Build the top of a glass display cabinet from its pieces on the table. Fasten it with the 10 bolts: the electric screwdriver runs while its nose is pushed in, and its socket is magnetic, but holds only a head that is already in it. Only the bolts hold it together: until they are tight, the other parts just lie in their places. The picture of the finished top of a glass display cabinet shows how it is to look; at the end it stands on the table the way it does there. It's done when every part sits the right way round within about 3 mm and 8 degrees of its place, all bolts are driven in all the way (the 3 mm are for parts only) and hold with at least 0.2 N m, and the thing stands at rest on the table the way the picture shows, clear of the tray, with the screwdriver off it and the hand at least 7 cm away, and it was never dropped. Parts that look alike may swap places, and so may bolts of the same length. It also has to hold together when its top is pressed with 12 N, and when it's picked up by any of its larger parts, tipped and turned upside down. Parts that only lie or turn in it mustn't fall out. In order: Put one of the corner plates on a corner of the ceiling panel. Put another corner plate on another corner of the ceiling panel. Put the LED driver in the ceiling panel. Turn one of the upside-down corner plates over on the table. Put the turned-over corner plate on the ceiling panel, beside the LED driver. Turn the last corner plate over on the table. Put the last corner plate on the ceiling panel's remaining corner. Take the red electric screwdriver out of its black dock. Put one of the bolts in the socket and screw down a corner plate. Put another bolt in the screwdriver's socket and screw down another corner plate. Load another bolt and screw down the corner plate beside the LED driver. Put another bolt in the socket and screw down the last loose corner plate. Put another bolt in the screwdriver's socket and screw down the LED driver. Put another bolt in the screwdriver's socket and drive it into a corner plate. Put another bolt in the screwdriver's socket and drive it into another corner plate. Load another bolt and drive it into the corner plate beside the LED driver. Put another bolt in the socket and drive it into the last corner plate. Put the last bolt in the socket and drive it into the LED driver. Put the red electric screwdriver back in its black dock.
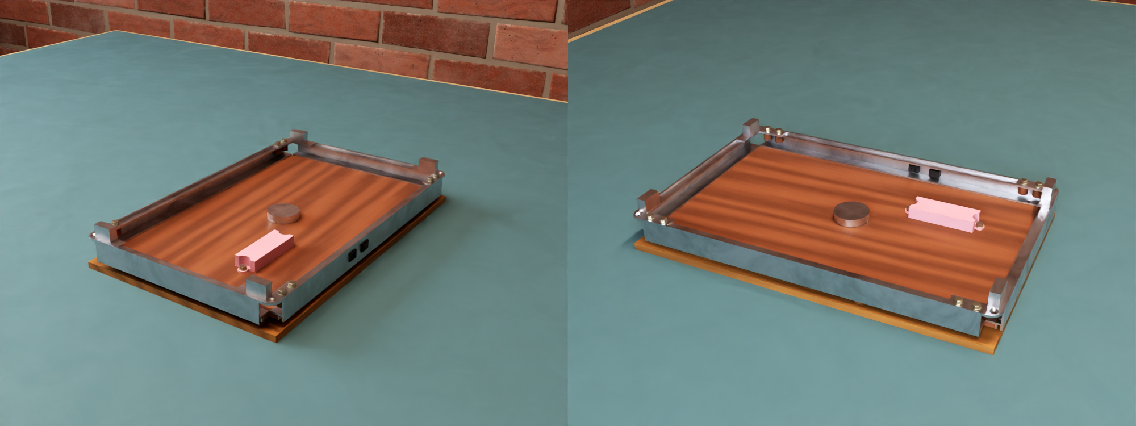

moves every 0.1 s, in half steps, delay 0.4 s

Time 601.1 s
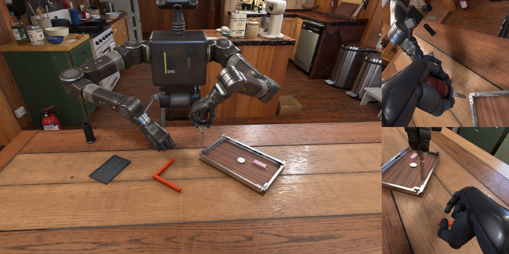C532 R478638437530592526567499426004t517533606i518561607m506543574r490541566l479539560e376583476 L512612436505600500595495469025t515475624i525436625m507433625r490456556l478458551e581590476

R529512514483496516500
R518522509
R506524505497498505500
hold
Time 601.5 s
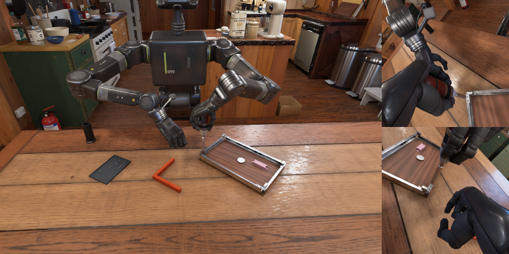C532 R487640440512599512571500429004t517533606i518561607m506543574r490541566l479539560e386582469 L512615436506600500595494470025t515475624i525436625m507433625r490456556l478458551e581592476

R499502502500500500500
Li497509497
hold
hold
